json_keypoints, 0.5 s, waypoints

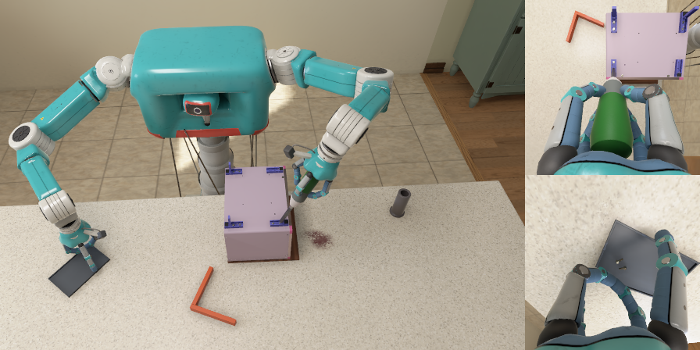R 498 -357 33, 0 0 -100, 52 -86 0, 0, tips 0 -3 110, 76 0 122, 0 4 110, -76 0 122. L 527 274 317, 1 -35 -94, -71 -66 24, 28, tips 0 23 122, 21 0 123, 0 -18 122, -21 0 122. Base. Camera 1139 148 1088, -65 2 -76, 5 100 -1
{"right": {"points": [498.2, -356.9, 152.6, 493.0, -348.6, 32.6, 503.4, -365.7, 32.6], "thumb": [0.0, -3.3, 109.9], "index": [75.7, 0.0, 122.0], "middle": [0.0, 3.8, 110.1], "ring": [-75.6, 0.0, 122.1]}, "left": {"points": [526.2, 316.0, 428.9, 510.2, 257.9, 322.5, 543.9, 289.4, 310.8], "thumb": [0.0, 22.7, 121.9], "index": [21.0, 0.0, 122.6], "middle": [0.0, -18.3, 122.0], "ring": [-20.8, 0.0, 122.2]}, "base": [0.0, 0.0, 0.000]}

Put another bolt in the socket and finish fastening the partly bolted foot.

{"right": {"points": [498.1, -357.0, 152.6, 493.0, -348.8, 32.6, 503.3, -365.9, 32.6], "thumb": [0.0, 11.8, 95.3], "index": [75.6, 0.0, 122.1], "middle": [0.0, -19.4, 85.5], "ring": [-76.0, 0.0, 121.8]}, "left": {"points": [526.6, 315.0, 426.5, 515.8, 261.7, 318.3, 539.1, 283.5, 310.2], "thumb": [0.0, -1.3, 108.9], "index": [-19.0, -4.0, 92.6], "middle": [1.0, 19.6, 89.1], "ring": [17.0, -4.0, 94.2]}}
